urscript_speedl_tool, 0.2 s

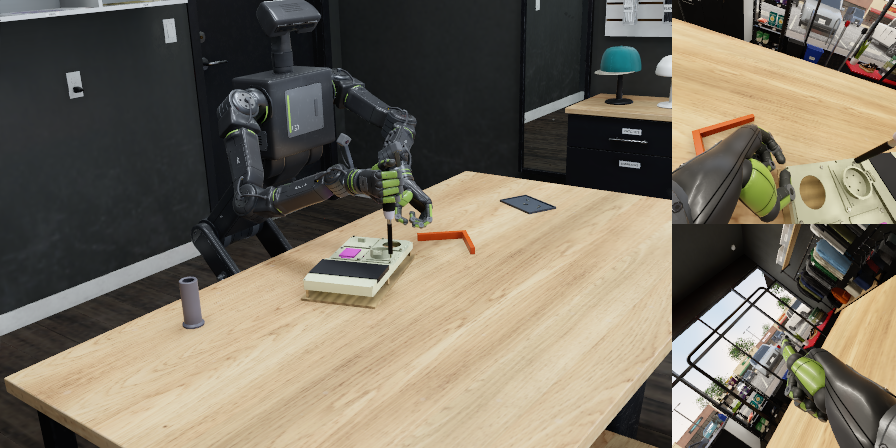R 151 474 1709, 98 -10 -17, -18 -8 -98, 0, tips 55 100 78, 22 32 66, 5 28 63, -11 27 62, -28 38 71. L 147 655 1863, -37 67 -65, -93 -23 30, 2, tips 17 -35 106, 18 -59 108, 6 -44 74, -10 -40 66, -22 -39 59. Base. Camera 731, -2 32 95, 100 6 0

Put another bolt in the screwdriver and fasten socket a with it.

speedl(in_tool([-0.004, 0.003, -0.007, 0.00, 0.00, 0.00]), a=5) # right
rq_move(255) # right
set_thumb([0.000, 0.000, 0.000]) # right
set_index([0.000, 0.000, 0.000]) # right
set_middle([0.000, 0.000, 0.000]) # right
set_ring([0.000, 0.000, 0.000]) # right
set_little([0.000, 0.000, 0.000]) # right
speedl(in_tool([0.000, 0.000, 0.000, 0.00, 0.00, 0.00]), a=5) # left
rq_move(250) # left
set_thumb([0.000, 0.000, 0.000]) # left
set_index([0.000, 0.000, 0.000]) # left
set_middle([0.000, 0.000, 0.000]) # left
set_ring([0.000, 0.000, 0.000]) # left
set_little([0.000, 0.000, 0.000]) # left
set_base([0.000, 0.000, 0.00])
